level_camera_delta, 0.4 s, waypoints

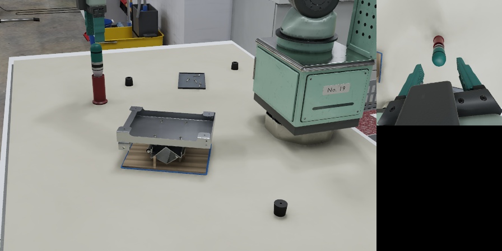R -270 371 1334, -1 100 0, -47 0 88, 70. Camera 591, 1 45 89, 100 -2 0

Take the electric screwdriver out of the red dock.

R500511500500500503490
